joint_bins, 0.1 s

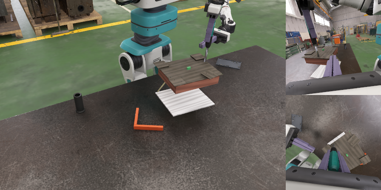R joints 115 17 -108 78 -62 90 30, 490 -86 315, -7 -3 -100, 43 -90 0, 27. L joints 40 52 -65 104 -34 42 -94, 399 11 214, 0 -99 -14, -100 0 0, 2. Torso joints 393. Base. Camera 1111 -1067 802, -60 54 -59, 67 74 0

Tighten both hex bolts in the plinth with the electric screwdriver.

128 128 127 128 129 127 138 0 128 128 128 128 128 128 128 0 128 128 128 128
